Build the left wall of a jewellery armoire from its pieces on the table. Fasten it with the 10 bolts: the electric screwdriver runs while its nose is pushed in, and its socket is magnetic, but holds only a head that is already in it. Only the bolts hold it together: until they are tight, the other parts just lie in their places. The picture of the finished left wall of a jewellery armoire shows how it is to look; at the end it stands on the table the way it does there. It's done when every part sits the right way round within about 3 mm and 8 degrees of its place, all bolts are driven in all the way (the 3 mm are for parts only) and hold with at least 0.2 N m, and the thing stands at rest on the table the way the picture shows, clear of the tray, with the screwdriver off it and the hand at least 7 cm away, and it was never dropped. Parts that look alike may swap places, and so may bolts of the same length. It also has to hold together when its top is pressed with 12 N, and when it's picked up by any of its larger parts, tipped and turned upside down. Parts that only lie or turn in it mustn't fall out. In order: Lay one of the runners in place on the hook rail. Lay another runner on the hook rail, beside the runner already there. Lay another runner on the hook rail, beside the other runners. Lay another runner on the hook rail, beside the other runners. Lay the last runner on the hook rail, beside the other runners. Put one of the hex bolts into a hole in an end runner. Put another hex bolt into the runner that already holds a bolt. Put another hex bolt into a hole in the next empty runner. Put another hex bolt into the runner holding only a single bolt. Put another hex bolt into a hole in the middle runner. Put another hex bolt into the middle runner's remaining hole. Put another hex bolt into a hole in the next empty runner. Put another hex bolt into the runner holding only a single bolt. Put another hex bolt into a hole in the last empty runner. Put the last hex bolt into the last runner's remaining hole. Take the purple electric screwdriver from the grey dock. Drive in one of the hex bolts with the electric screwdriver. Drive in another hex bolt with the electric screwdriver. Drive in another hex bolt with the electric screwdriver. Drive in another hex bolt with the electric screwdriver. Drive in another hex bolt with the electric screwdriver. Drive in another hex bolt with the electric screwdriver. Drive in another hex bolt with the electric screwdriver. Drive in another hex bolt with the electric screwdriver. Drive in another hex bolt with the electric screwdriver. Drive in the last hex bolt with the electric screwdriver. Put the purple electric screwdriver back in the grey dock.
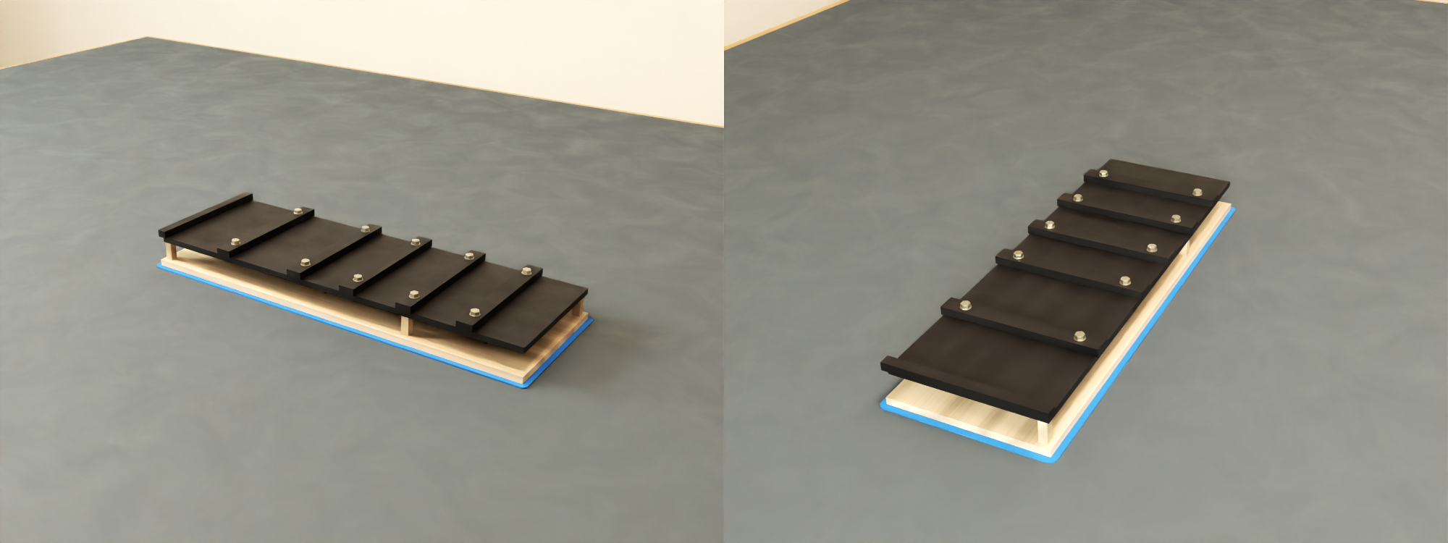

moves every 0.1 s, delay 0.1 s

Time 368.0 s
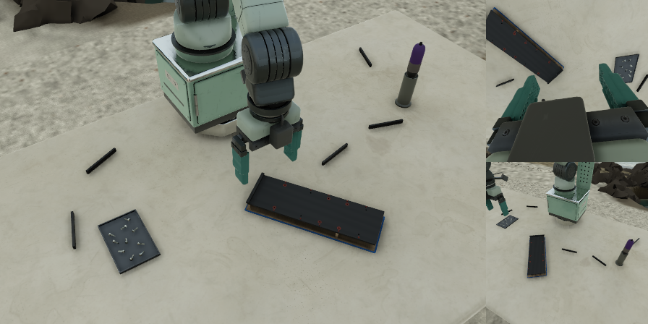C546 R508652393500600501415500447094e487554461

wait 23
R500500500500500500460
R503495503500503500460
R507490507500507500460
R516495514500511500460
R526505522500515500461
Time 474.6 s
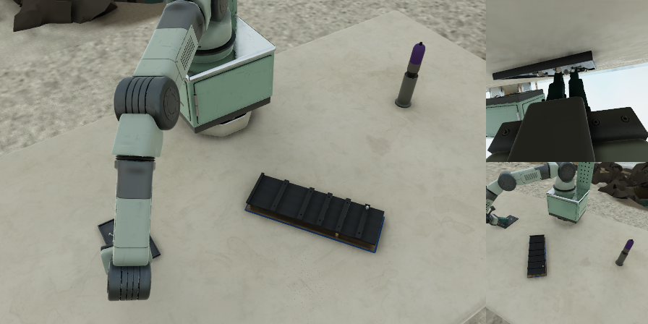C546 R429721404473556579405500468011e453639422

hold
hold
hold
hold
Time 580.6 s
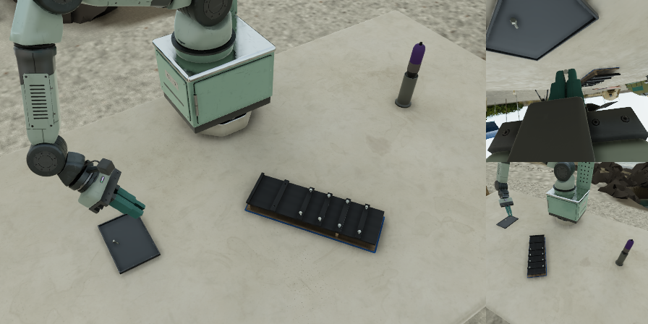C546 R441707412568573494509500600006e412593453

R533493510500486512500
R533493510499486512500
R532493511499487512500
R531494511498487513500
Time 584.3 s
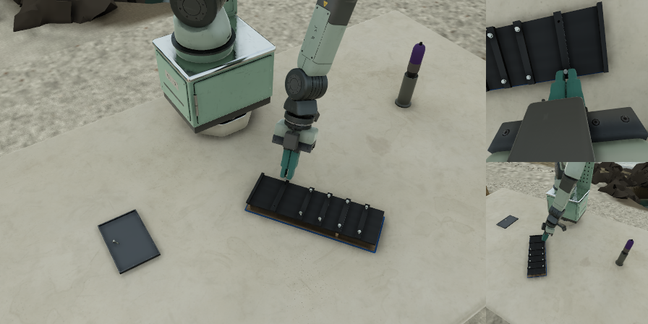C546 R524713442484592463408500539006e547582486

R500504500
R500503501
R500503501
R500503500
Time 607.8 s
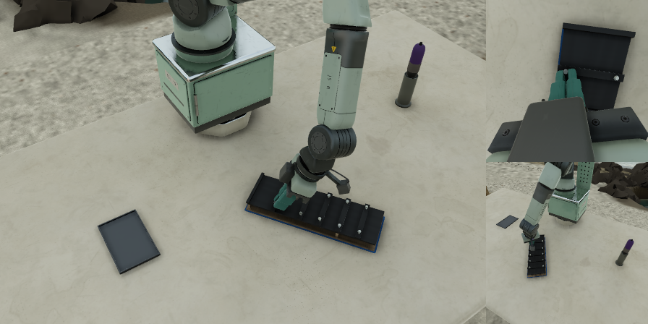C546 R518715422459591504509499600006e542593464

R500502500
hold
R500502500
hold
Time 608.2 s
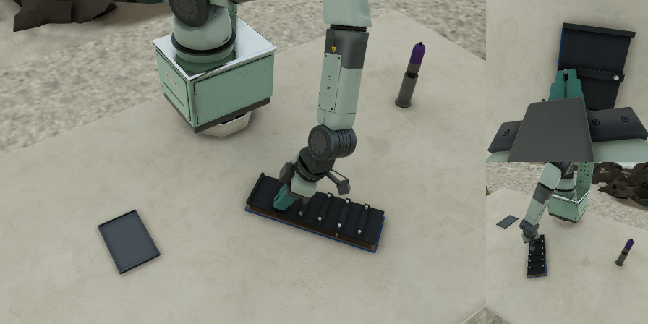C546 R518715422459591505509499600006e542593464

hold
hold
hold
hold
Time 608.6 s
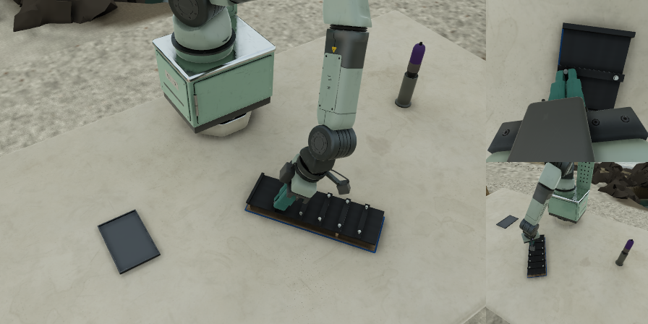C546 R518715422459591505509499600006e542593464

R501500500
R501499500
R500500500
R500501500
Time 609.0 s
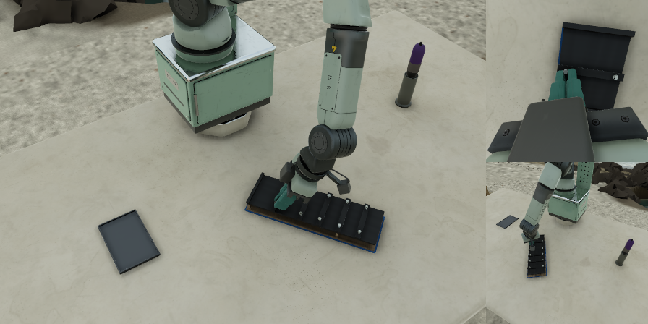C546 R518715422460591504509499600006e542593464

R500502500
R500503500
hold
hold
hold
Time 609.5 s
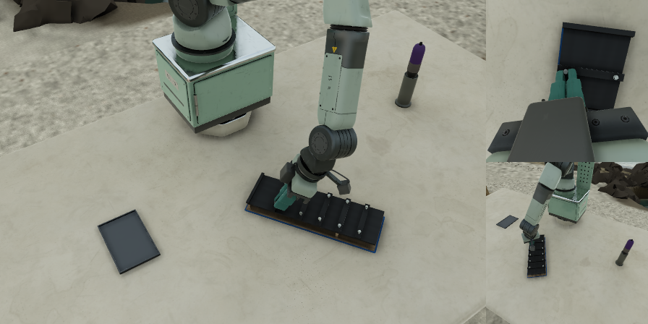C546 R518715422459591505510499600006e542593464

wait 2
R500501500
R499500500
hold
R500502499
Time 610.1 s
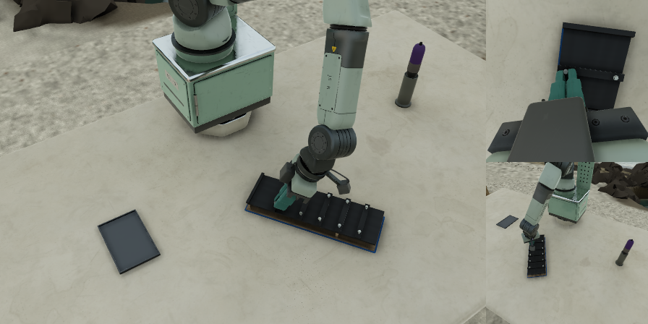C546 R518715422459591504509499600006e542593464

hold
R501502499
hold
hold
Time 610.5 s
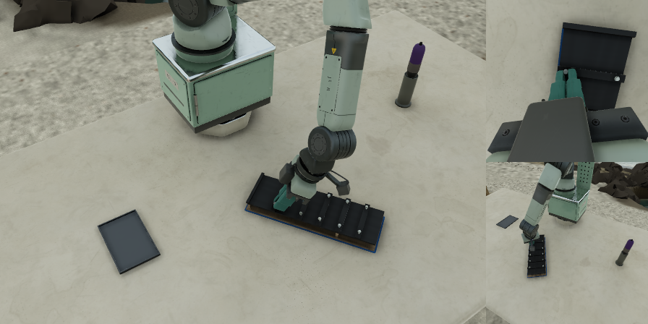C546 R518716422459591505510499600006e542594463

hold
hold
hold
hold
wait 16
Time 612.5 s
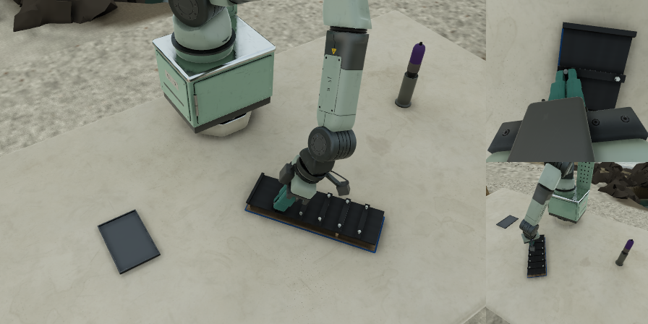C546 R518716422459591505510499600006e542594463

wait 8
R501500499499500500515
R501500499499500500508
hold
hold
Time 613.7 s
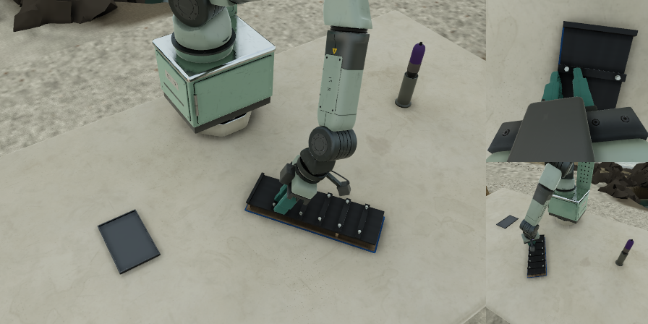C546 R518716422459591504510500600014e542594464

R500500500
hold
R500499500
R500497500
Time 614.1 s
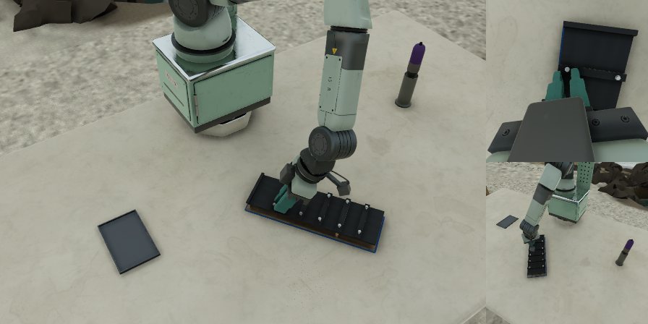C546 R518716422459591504510500600014e542594464

R500492501
R501486502
R505478506500498499500
R510470514500495499500
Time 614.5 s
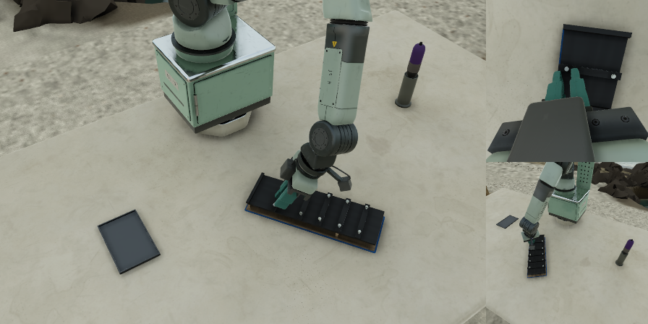C546 R518712423459591504509500600014e542591465

R516465520500491498540
R524465526501487497540
R529468530501485496540
R532472534501484496534
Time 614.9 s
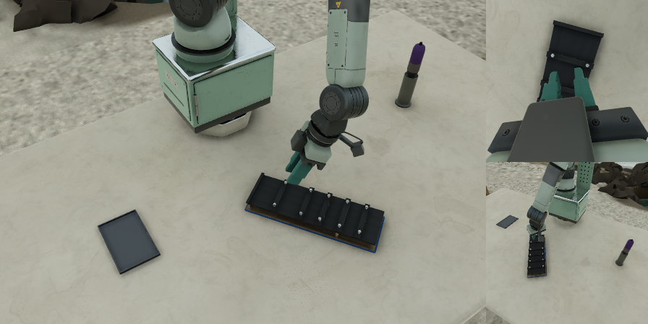C546 R528696434464593497491500600038e539574481

R532476534501484497500e490474533
R534478535501484497500
R535480535501485496500
R534482535502485496500
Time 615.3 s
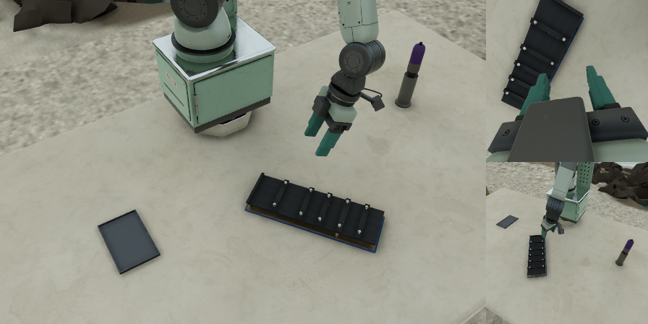C546 R541687446469595491471500596058e536566491

R534483536502484496500
R533484536502484497500
R533485536502484497500
R534485534502485497500
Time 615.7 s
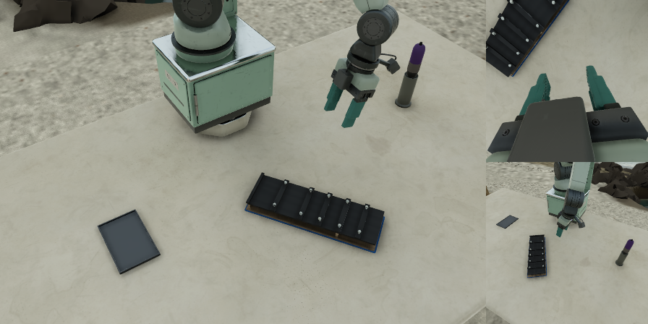C546 R555680462477596487449499586058e532560503

R536486534503485496500
R537486536503484496500
R537487537503484497500
R537487537503484497500
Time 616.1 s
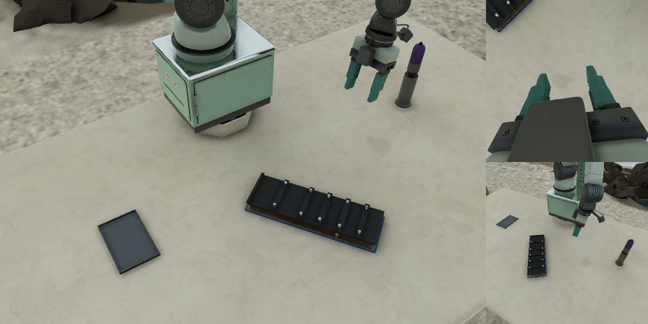C546 R570674476485598486431500572058e529557510

R537488536503485497500
R537490538503484498500
R537492539503484498500
R536492539504484498500
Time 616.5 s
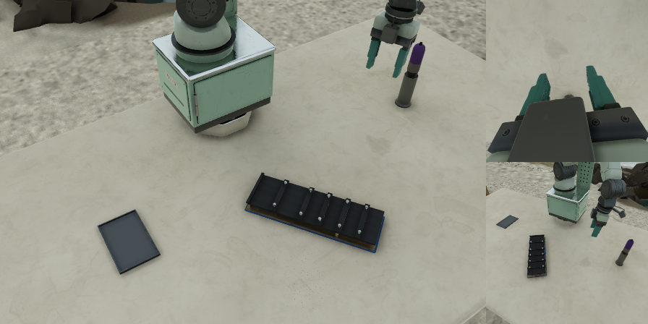C546 R588669494492599488414500552058e531558516

R535492538504485498500
R536493538504485498500
R537494538504484498500
R537495537504484498500
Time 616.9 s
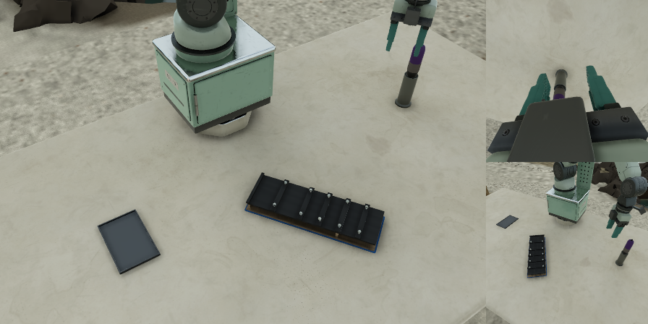C546 R601666509496600492406499533058e534562518

R533497534504484499500
R528499530504484499500
R522501523504486499500
R515502515504489499500
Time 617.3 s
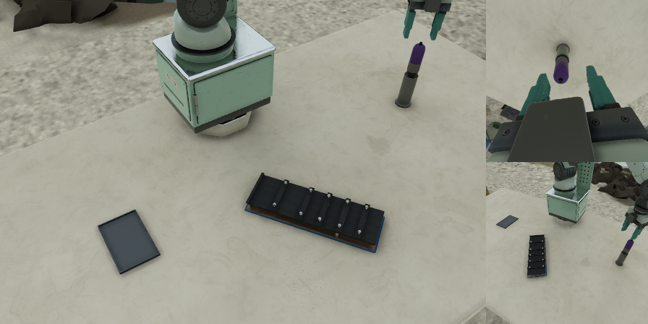C546 R614665522499600497401499510058e541569520

R509503508503492500500
hold
hold
R500500500
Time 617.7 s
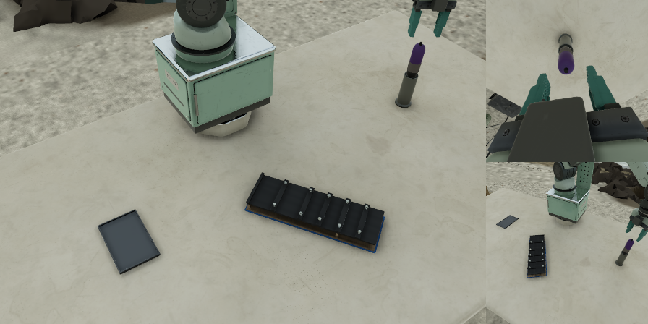C546 R618665526499600500400499501058e544572520

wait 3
R500503501
R501509501
R502516502
R502520503
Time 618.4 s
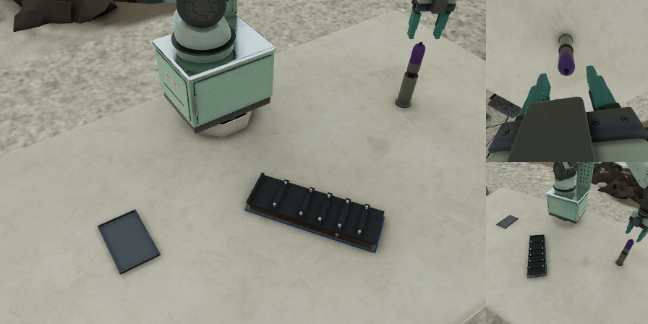C546 R618668526499600500400499501058e545573520

R501522503
R501526502
R501527502
R500527501
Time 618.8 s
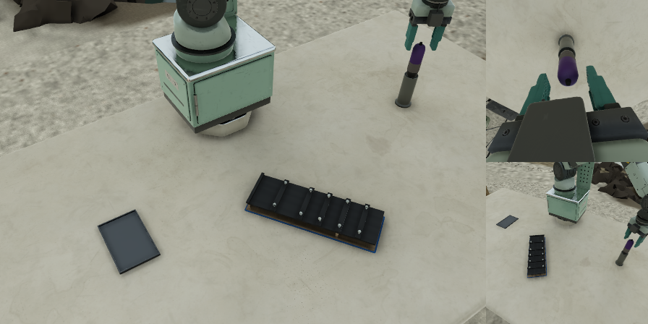C546 R618680527499600500400499501058e549579521

R499525500
R499523499
R500518499
R500513499
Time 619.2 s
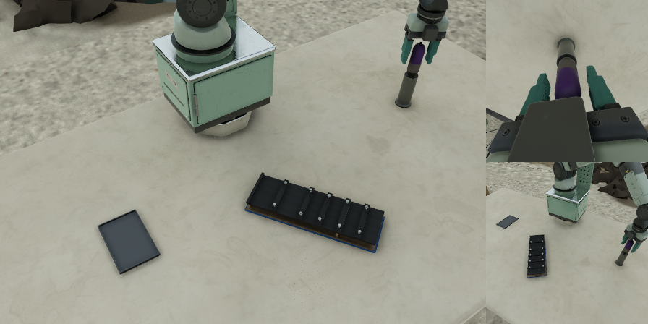C546 R618688527499600500400499501058e551583521

R500508500
hold
hold
R500500500500500500460
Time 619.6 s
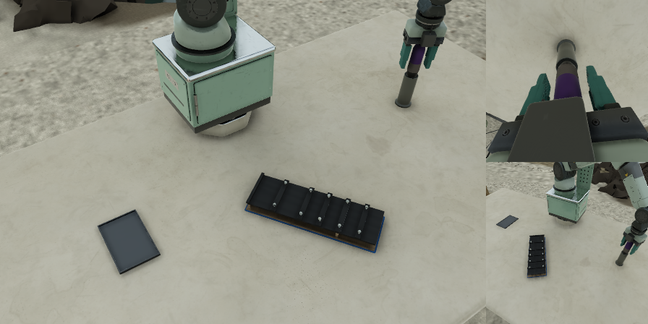C546 R618691527499600500400499501058e552585521

R500500500500500500460
R500500500500500500460
R500500500500500500460
R500500500500500500467
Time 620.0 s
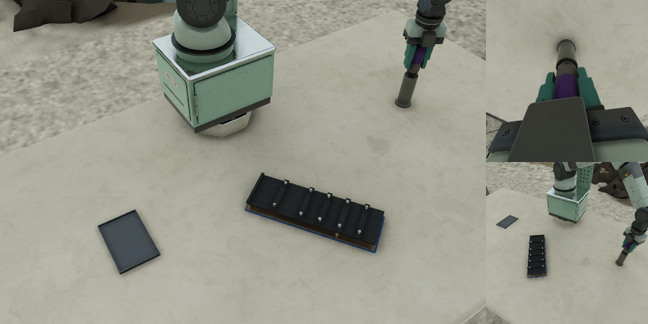C546 R618691527499600500400499501033e552585521

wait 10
R499496499
R499492499
R499484499
R501476500
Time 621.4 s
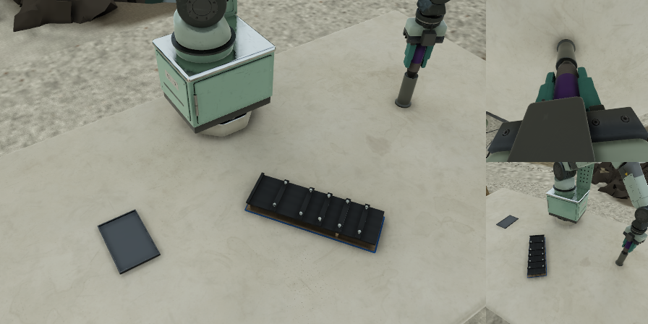C546 R618690527499600500400499501033e552584521

R501467500
R501462500
R500459500
R499459499
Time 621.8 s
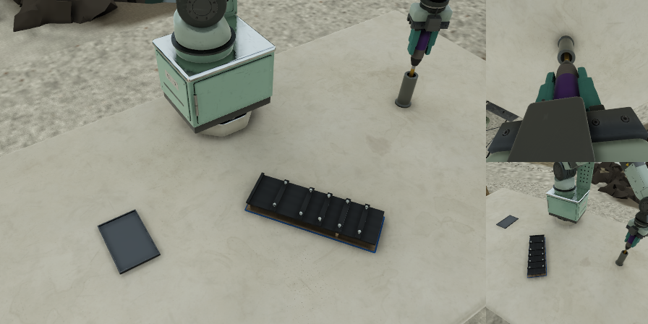C546 R618678527499600500400499501033e548578521

R494467488
R488478474
R482487460500501500500
R478492453
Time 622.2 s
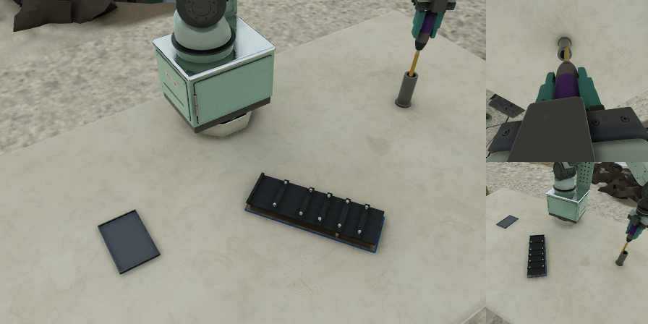C546 R615664521499600500400499501033e542570518

R476495450500501500500
R477496451
R479499451499502500500
R479501451
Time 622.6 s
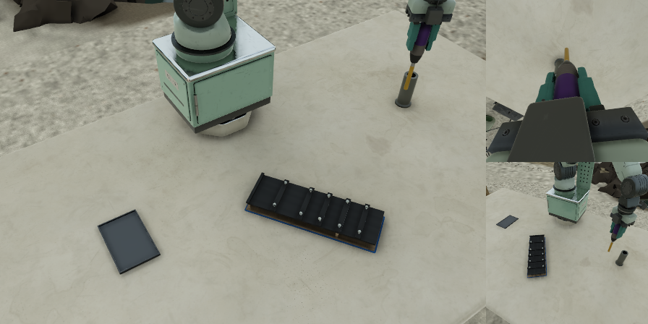C546 R606662501500600500400500503033e536562508

R479502452500502501500
R478502451
R478504450500501500500
R479505450
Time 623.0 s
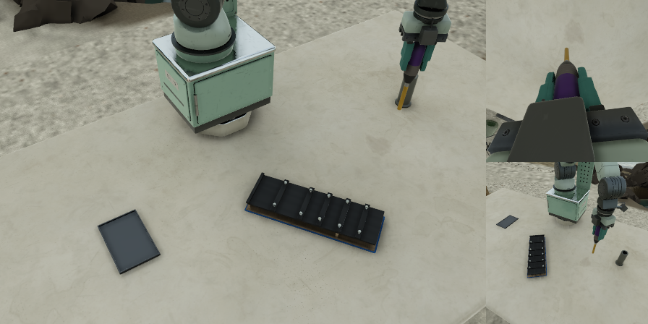C546 R596663478499600500400499505033e530559497

R480505452500501500500
R480505451500502500500
R478505450
R478505451499501500500
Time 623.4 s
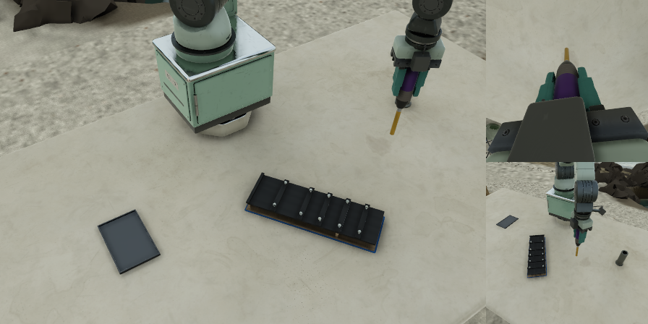C546 R588665460499600501400499507033e528560489

R477506451499501500500
R477505452500502500500
R477505453
R477505455500501500500
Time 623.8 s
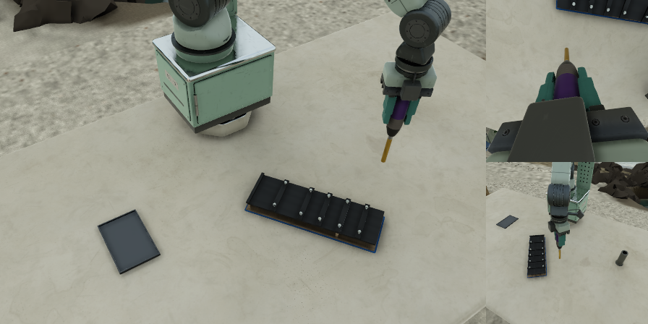C546 R579668439500600500400500509033e526562479

R477506453
R477507451500502500500
R479510451
R482512454499501500500
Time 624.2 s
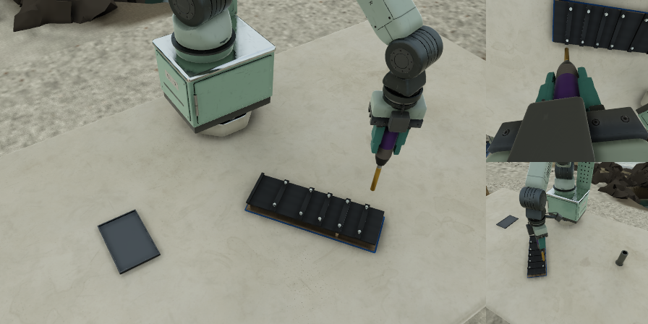C546 R569671419500600501401499511033e523566468

R484513459499501500500
R487513467
R491512479500501500500
R494511487
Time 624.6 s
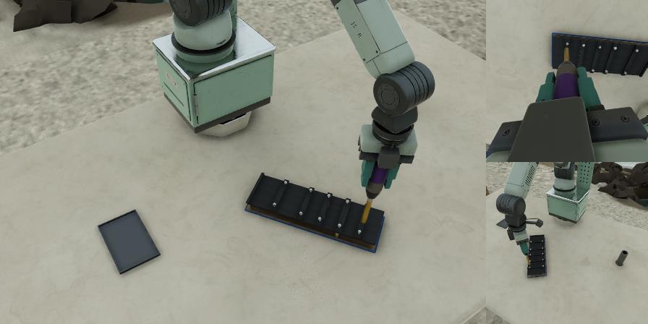C546 R562677401500600501401500512033e522575456

R498506494
hold
hold
R500499501500501500500
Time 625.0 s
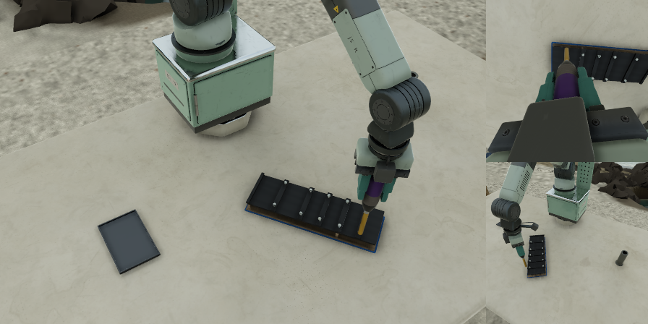C546 R561679399500600501401499513033e522576455

hold
R500499500
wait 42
R501500503
R502501507e498497501
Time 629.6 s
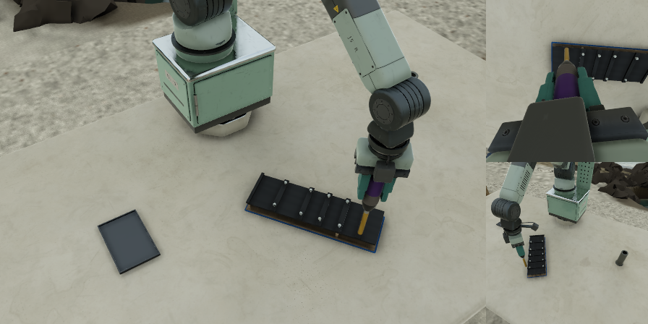C546 R561679399500600501401499514033e522576455

R502503510
R502505509
R502506505
R501506502
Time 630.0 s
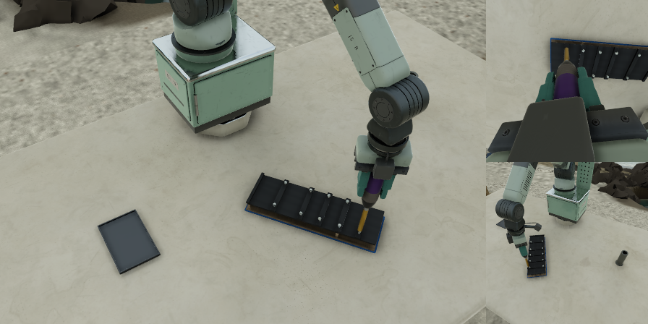C546 R562681402500600500401500514033e522576456

R500504501
R501502500
R500502500
R500502500
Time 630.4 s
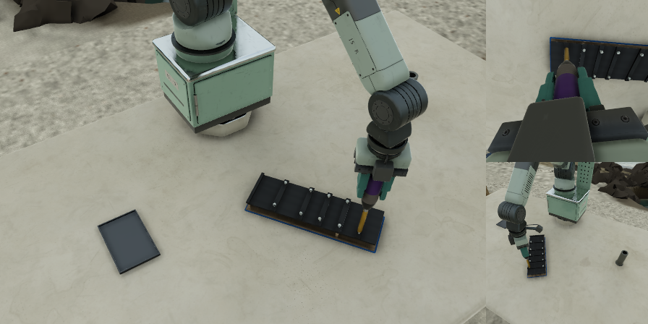C546 R562683403500600501401499514033e522577455

R499503500
R500504500
R500504500
R501505501
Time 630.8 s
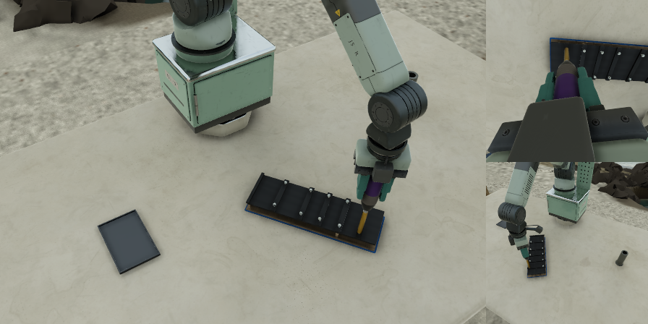C546 R562684403499600501401499514033e523577455

R501505501
R500505501
hold
hold
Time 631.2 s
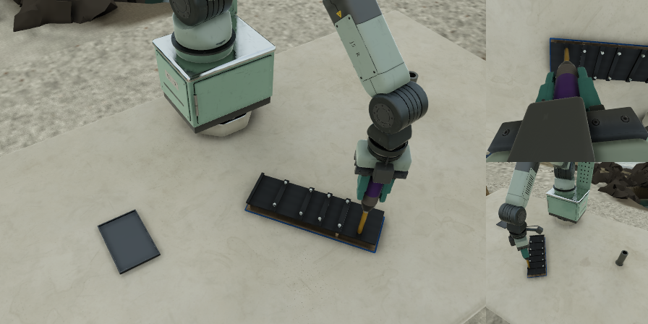C546 R562685403499600501401499514033e523577455

hold
hold
hold
hold
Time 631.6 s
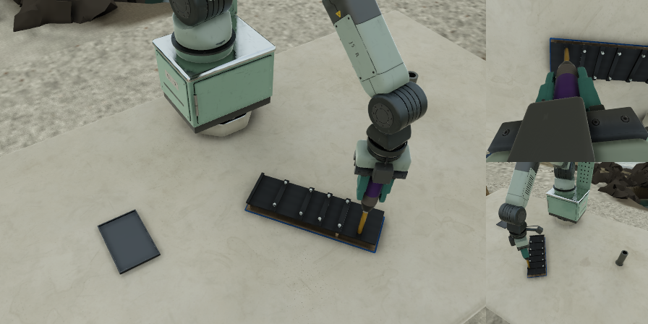C546 R562685403499600500401499514033e523577455

hold
hold
R500504501
R499505501
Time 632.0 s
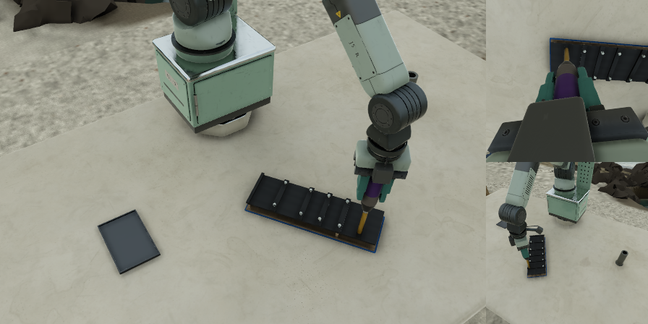C546 R562685403499600500401499514033e523577455

hold
hold
R500505501
hold
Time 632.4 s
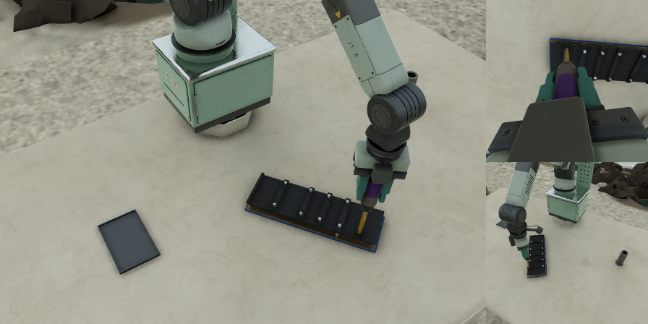C546 R562685403500600500401500514033e523577455

hold
hold
hold
R499504500
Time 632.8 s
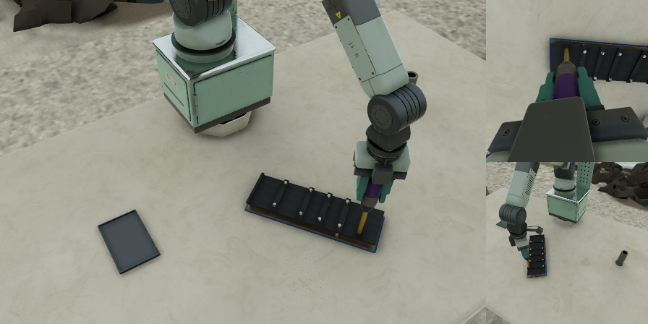C546 R562685403499600500401499514033e523577455

hold
R500505500
hold
hold
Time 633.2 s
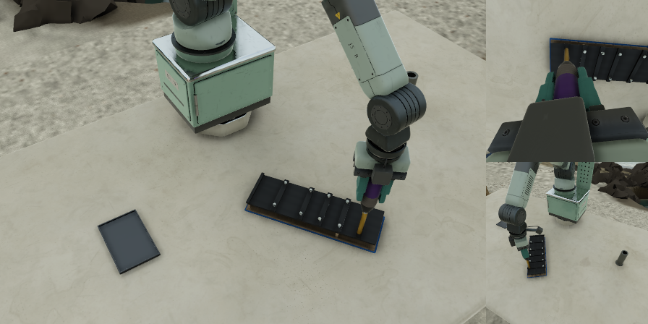C546 R562685403500600501401499514033e523578455

hold
hold
hold
hold
